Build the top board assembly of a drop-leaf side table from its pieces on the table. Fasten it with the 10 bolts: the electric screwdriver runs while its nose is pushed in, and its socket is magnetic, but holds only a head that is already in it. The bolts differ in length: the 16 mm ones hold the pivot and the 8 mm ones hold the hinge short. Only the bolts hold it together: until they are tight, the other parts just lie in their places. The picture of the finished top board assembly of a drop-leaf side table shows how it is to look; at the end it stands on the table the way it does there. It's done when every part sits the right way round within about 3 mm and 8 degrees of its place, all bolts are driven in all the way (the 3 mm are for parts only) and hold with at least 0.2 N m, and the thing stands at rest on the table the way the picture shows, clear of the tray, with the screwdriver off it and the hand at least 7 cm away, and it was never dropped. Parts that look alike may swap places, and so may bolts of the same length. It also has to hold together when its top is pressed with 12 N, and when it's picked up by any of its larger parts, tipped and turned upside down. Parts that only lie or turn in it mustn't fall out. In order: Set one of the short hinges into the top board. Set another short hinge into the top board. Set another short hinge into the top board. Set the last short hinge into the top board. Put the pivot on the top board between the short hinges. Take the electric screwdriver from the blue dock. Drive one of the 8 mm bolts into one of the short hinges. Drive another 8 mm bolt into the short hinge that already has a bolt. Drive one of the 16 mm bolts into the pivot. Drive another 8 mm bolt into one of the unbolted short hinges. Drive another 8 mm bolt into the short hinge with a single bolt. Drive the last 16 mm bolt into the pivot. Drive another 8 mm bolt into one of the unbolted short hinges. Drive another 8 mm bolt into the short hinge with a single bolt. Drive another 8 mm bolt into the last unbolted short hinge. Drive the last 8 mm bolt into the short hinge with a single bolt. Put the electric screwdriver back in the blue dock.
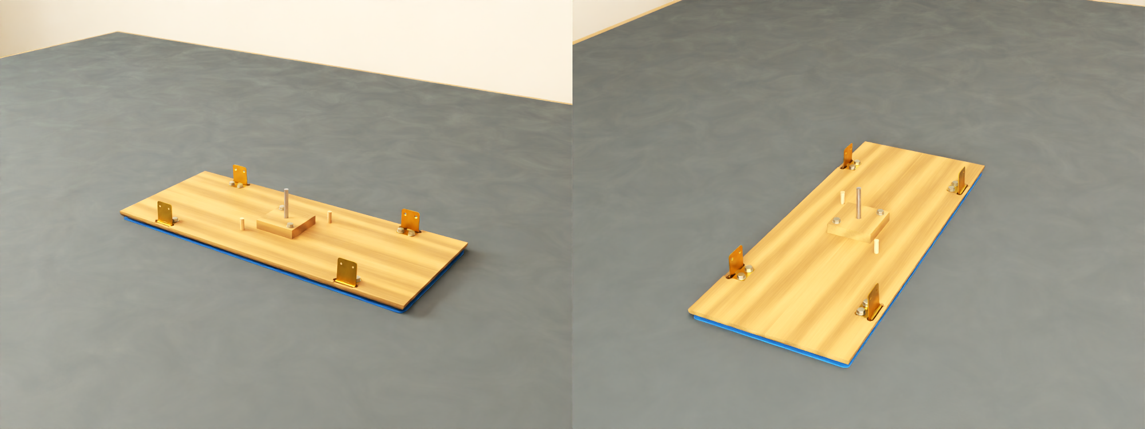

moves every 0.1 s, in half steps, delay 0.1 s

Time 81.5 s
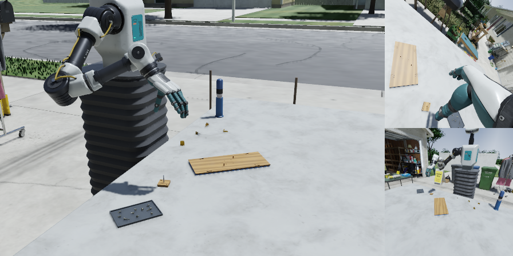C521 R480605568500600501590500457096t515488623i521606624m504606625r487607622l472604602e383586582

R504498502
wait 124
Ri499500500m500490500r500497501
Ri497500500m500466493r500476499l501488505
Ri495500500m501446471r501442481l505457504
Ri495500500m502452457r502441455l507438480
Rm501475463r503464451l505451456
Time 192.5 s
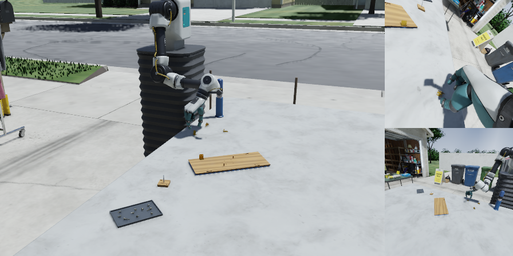C521 R501664682501600500419501442020t516523624i516571625m506543572r490540564l479539558e460612750

R502526502t500508499i501493499m500500497r500500497
R502518502t500506499i500494499m500500497r500500497l500500498
Rt500506499i500495500m500500497r500500497l500500498
Rt499493502i498506502m500500503r500500502l500500502
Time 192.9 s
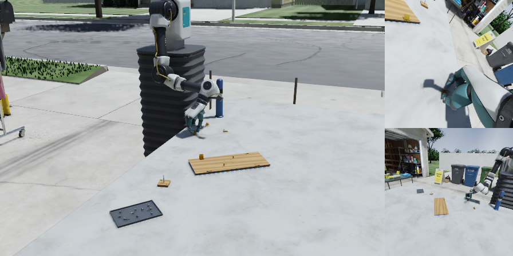C521 R501669682500600500419500441005t516532622i516562623m506543568r490540560l479539555e461612750

Rt499492502
Rt499500502i499500502m500500506r500500506l500500505
Ri500497500
R500498502t500505500i500494500
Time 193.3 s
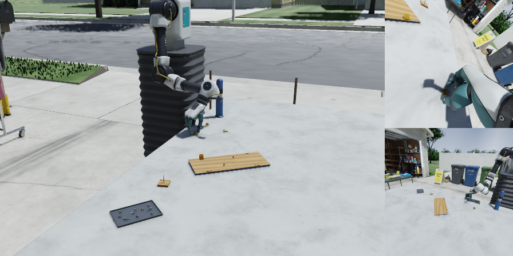C521 R501669682501600500419501441011t515529625i515566626m506543573r490540565l479539558e461612750

Rt500505499i500495499
Rt501508498i501492498m500500498r500501498l500500498
Rt501512497i502489497m500500497r500500497
Rt501509497m500500497r500500497l501500497
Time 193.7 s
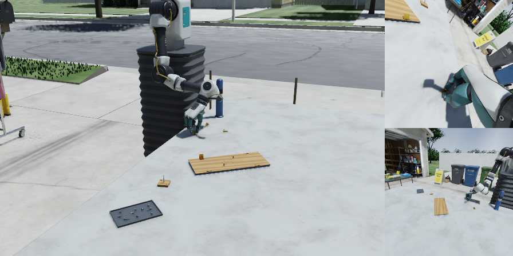C521 R501669682501600500419500441000t516537623i516558624m507543573r490540565l479539558e460612750

Rt500506498i501495498m500500497r500500497l501501497
Rt500504499i500496499m500500497r500500497
Rm500500497r500500497l500500498
Rm500500497r500500497l500500498
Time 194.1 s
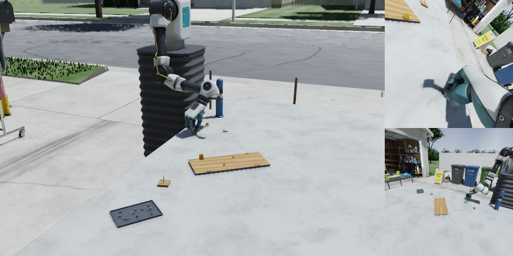C521 R501669682501600500419500441000t516541622i517554623m507543569r490540561l479540555e460612750

Rt501505498i501495498m500500497l500500498
Rm500500497r500501497l500501498
Rm500500497l500501498
Rm500501498
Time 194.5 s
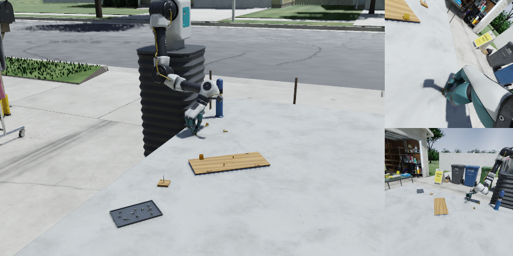C521 R501669682501600500419501441000t516541622i517553623m507543565r491541558l479540552e460612750

Rr499501499l500501499
R500494500m500501499
R500484500r499502499
R500472500
R502460502
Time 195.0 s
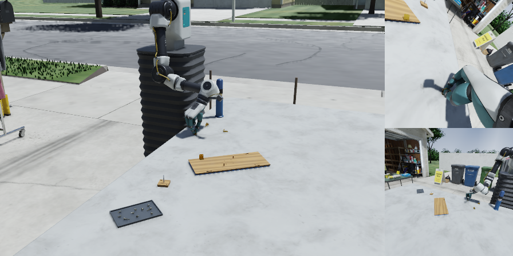C521 R501667682501600500419500441000t516541622i517553623m507545563r490542556l478542551e460612750

R502454502
R502458502
R502468502
hold
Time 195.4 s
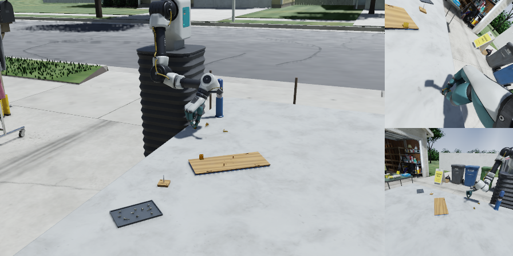C521 R501659682501600500419501441000t516541622i517553623m507545563r490543556l478542551e459611749

hold
hold
R500496502
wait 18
Rt501505499
hold
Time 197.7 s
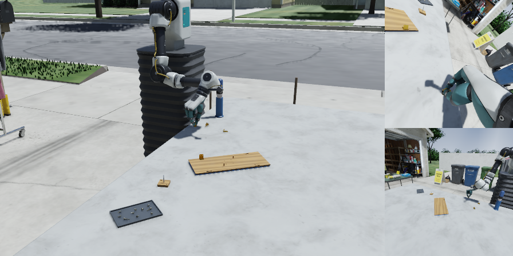C521 R501658682501600500419500441000t516541622i517553623m507545563r490543556l478542551e459611748

Ri501495498 B500496500
B501489500
B502481500
B502473500
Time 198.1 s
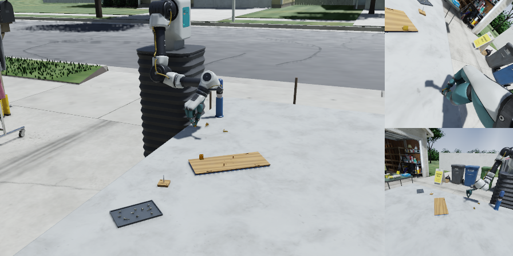C521 R500658680500600500419500441000t516541623i517553623m507545563r490543556l478542551e457611744

B502467500
B503461499
B504456499
B504451500
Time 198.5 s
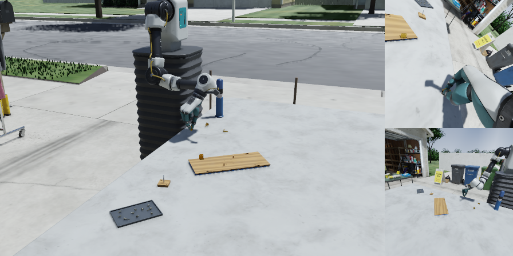C521 R494658665501600500419500441000t516541623i517553623m507545563r490543556l478542551e451611729

B504448500
B505446500
B505446499
B504445499
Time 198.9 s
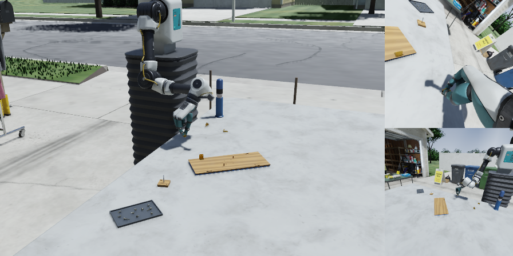C521 R487658645501600500419501441000t516541623i517553623m507545563r490543556l478542551e443611708

B504447500
B504449500
B504454499
R502496504 B504457499
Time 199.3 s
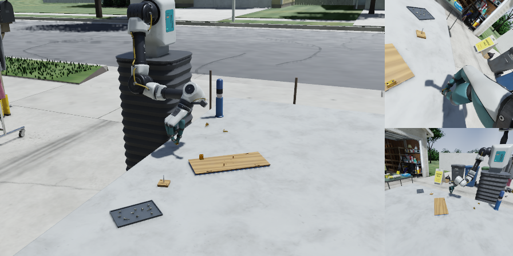C521 R479658624501600500419501441000t516541623i517553623m507545563r490543556l478542551e436611689

B503463500
B502469500
Rt501506498 B502476500
B502483500
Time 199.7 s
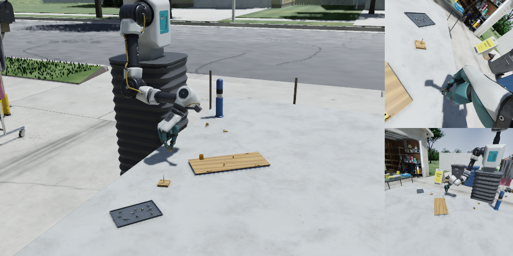C521 R473658610501600500419501441000t516541623i517553623m507545563r490543556l478542551e431612676

B501491500
hold
hold
hold
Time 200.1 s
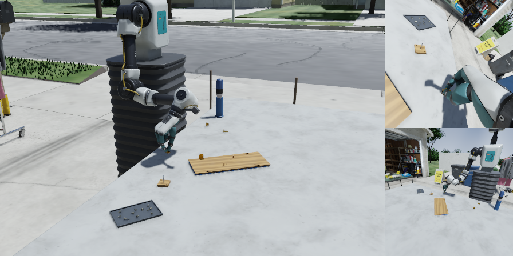C521 R472658607501600500419500441000t516542623i517553623m507545563r490543556l478542551e430612674

hold
hold
hold
hold
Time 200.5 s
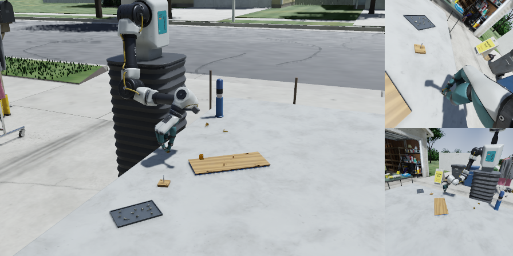C521 R472658607501600500419500441000t516542623i517553623m507545563r490543556l478542551e430611674

hold
Rt501505498
hold
hold
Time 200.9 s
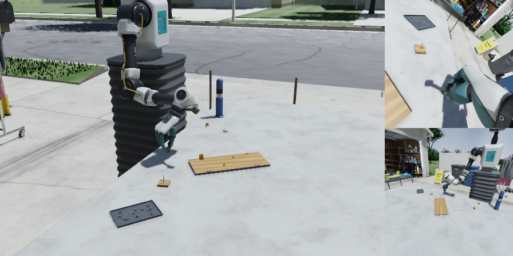C521 R472658607501600500419500441000t516542623i517553623m507545563r490543556l478542551e430611674

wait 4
R504496500500498500500
R510494494500492500500
R522490489502484498500
R533484481502476498500
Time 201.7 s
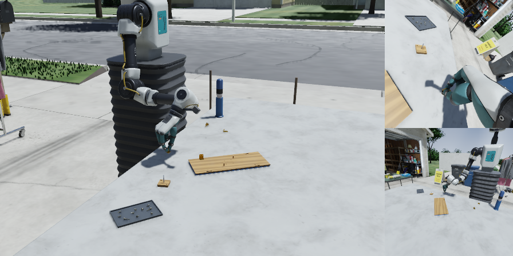C521 R474658606501600500421501438000t516542623i517553623m507545563r490543556l478542551e431611673

R539480477502470498500
R545478474502466498500
R547478474502464496500
R549480474502464496500
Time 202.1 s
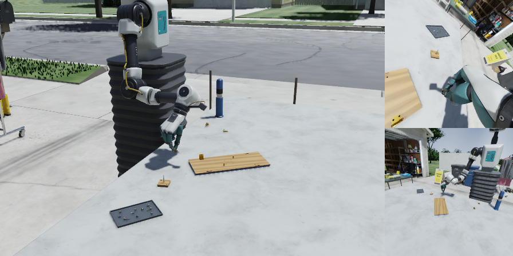C521 R482654601502600503437503423000t516542623i517553623m507545563r490543556l478542551e435610670

R549480474500464496500
R549482472500464496500
R547488472500464498500
R547496472498464500500
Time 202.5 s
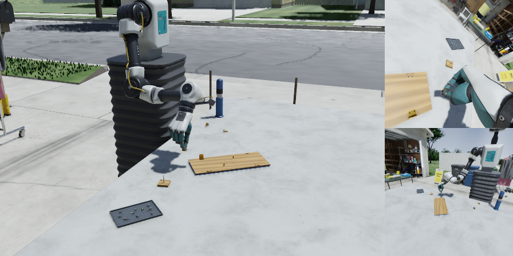C521 R492651595503600505459506409000t516542623i517553623m507545563r490543556l478542551e439608667

R545506472494466500500
R545512474492466500500
R545516476492464500500
R545516476492464500500
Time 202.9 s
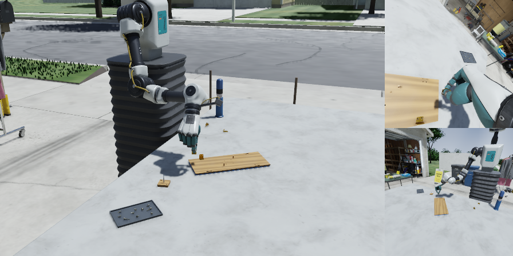C521 R502653588502600502484502401000t516542623i517553623m507545563r490543556l478542551e444607666

R545516476494466500500
R545516478494468502500
R539520481494470500500
R528526487494478500500
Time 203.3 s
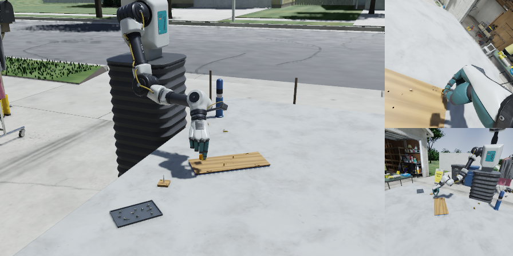C521 R512657583501600498509498400000t516542623i517553623m507545563r490543556l478542551e450605664

R516528493496486500500
R506530500
R500524502
hold
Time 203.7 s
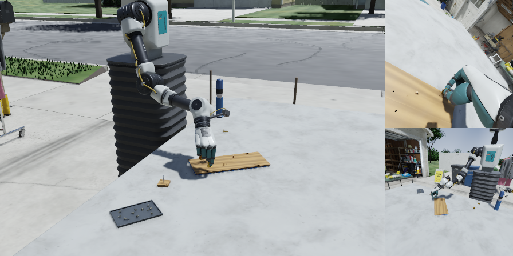C521 R515664581501600496518496402000t516542623i517553623m507545563r490543556l478542551e453604664

hold
hold
hold
hold
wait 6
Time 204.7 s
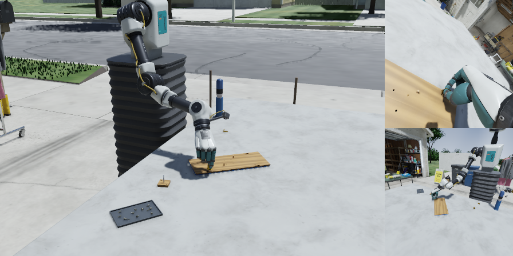C521 R515665581501600496517496402000t516542623i517553623m507545563r490543556l478542551e453604664

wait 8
R498500502
R498504502500498500500
R498504504502496500500
hold
R500500502
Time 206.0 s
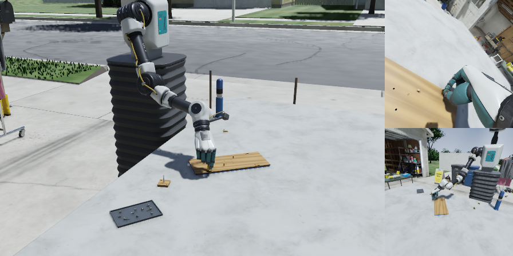C521 R515666581501600497519497402000t516542623i517553623m507545563r490543556l478542551e453604664

R500500502
R500500502
hold
R500500502
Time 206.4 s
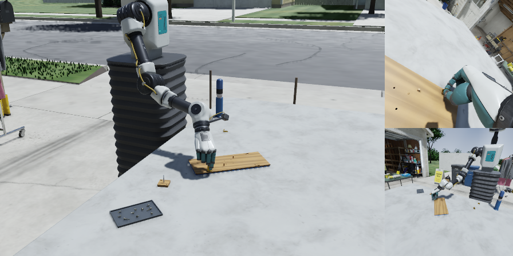C521 R515667581501600497519497402000t516542623i517553623m507545563r490543556l478542551e453604664

hold
R498498504
hold
R496498502
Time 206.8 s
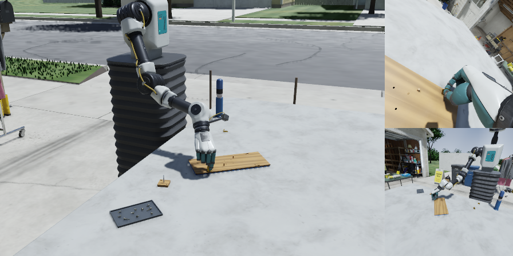C521 R515667581501600497519497402000t516542623i517553623m507545563r490543556l478542551e453604664

hold
R496498502
R494498502
hold
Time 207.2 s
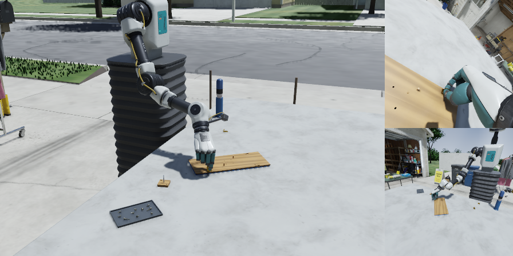C521 R514667581501600497519497402000t516542623i517553623m507545563r490543556l478542551e452604664

hold
hold
hold
hold
hold
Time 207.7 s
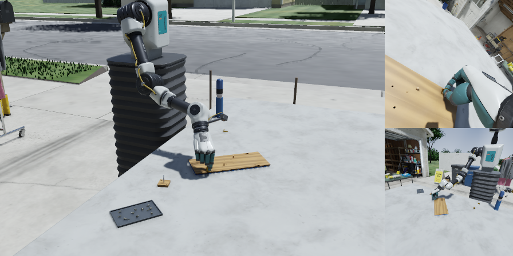C521 R514667581501600497519497402000t517542623i517553623m507545563r490543556l478542551e452604664

hold
hold
hold
Rt500504499i500495499
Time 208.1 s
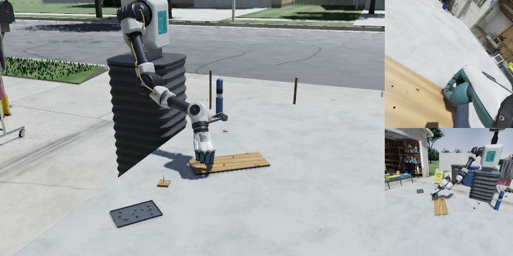C521 R514667581501600497519497402000t517542623i517553623m507545563r490543556l478542551e452604664

Rt500502499i500498499
Rt500499500i500501500
Rt500498500i500502500
hold
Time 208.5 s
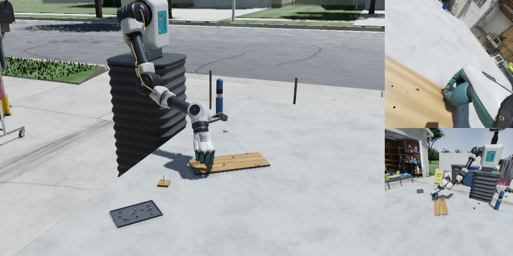C521 R514667581501600497519497402000t516540623i517555624m507545563r490543556l478542551e452604664

hold
Rt500498500m500500501
Rt499496501i499503501m500500502r500498503l500500503
Rt499495501i499504501m500499507r500498506l500499503
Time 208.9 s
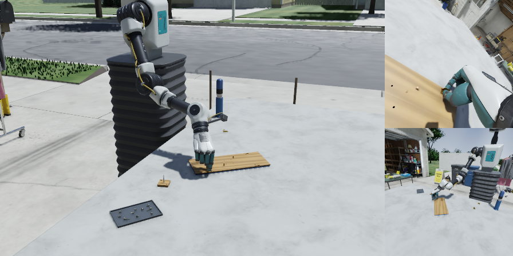C521 R514667581501600497519497402000t516538623i517556624m507545564r490542557l478542552e452604664

Rt499495501i499504501m500499505r500499504l501498506
Ri499503501m500498505r500500502l500499503
Rm499499504r500500502l500500503
Ri500501500l500500502
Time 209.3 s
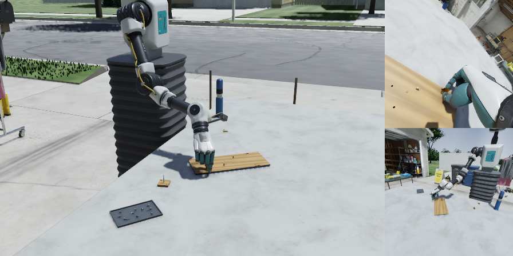C521 R514667581501600497519497402004t515533624i515561625m507542571r490541562l478540557e452604664

Rm500500502r500500502
Rm500501502r500500502
R498486502r500500502l500499501
R498474500t500496500i500504500r500500502
R496460500t500488500i499511500
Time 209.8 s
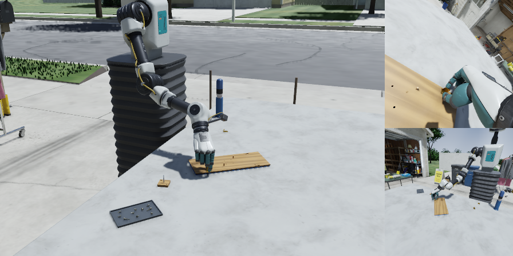C521 R514666581501600497519497402004t515533624i516561625m506543574r490541565l478539559e451604664

R494452502t500496500i499505500l501500501
R492452502t500491500i500509500
R492460502i500506500
R496472502
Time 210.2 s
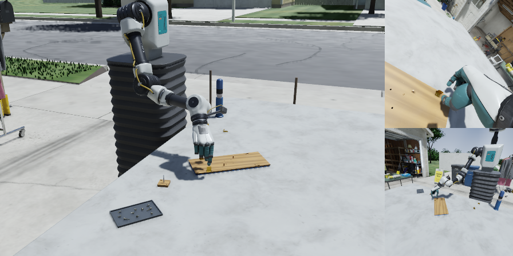C521 R512657581501600497519497402019t515523624i515571625m506543574r490541566l479539560e448605663

hold
hold
hold
hold
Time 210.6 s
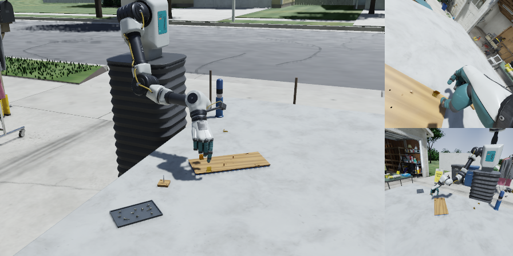C521 R512655581501600497519497402024t515520624i515574625m506543574r490541566l479539560e447605662

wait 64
B500505500
B500516500
B500529501
R504490512498500500500 B500540501
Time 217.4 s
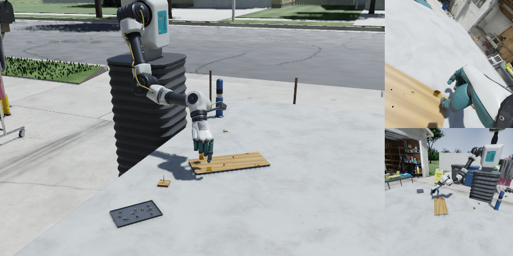C521 R513656583501600498519498402024t515520624i515574625m506543574r490541566l479539560e450605668

B500550501
B500557501
B500562501
B500564501
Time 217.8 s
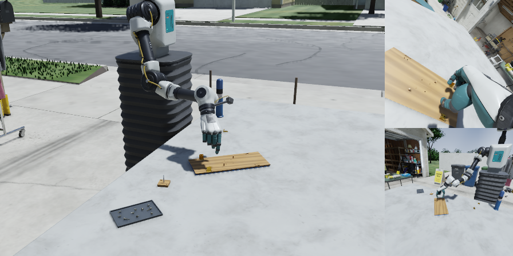C521 R524655605501600497519497402024t515520624i515574625m506543574r490541566l479539560e460605689

B500564501
B500561501
B500557501
R498498500 B500549501
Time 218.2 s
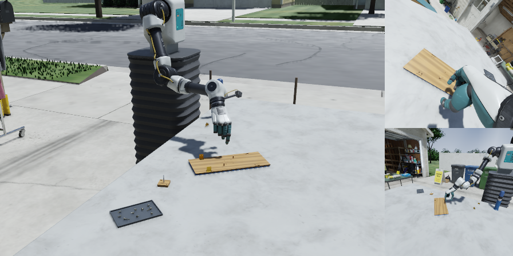C521 R536655629501600497520497402024t515520624i515574625m506543574r490541566l479539560e472605712

B500538501
B500527501
B499515501
hold
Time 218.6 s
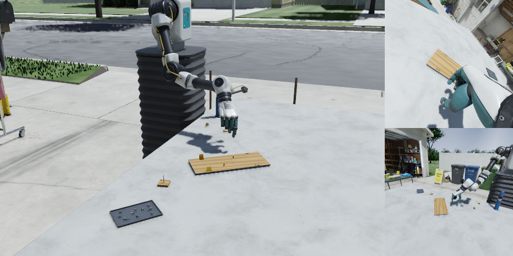C521 R543655643501600497520496402024t515520624i515574625m506543574r490541566l479539560e477605723

hold
hold
hold
hold
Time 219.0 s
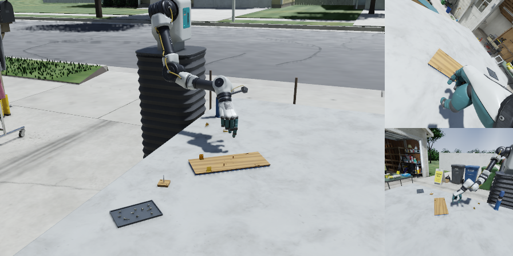C521 R542656642501600497520497402024t515520624i515574625m506543574r490541566l479539560e477605723

hold
hold
hold
hold
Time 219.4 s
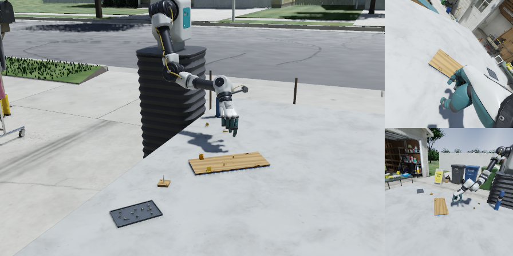C521 R543655643501600497520497402024t515520624i515574625m506543574r490541566l479539560e477605724

hold
hold
hold
hold
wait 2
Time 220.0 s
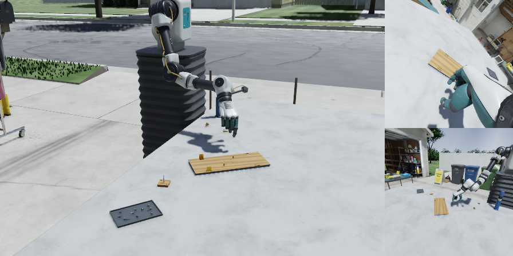C521 R543655643501600497520497402024t515520624i515574625m506543574r490541566l479539560e477605724

R500496506500498500500t500495500i500505500
R497496524500494500500
R496498546500488500500
R495500570502480500500
R495498588502474500500
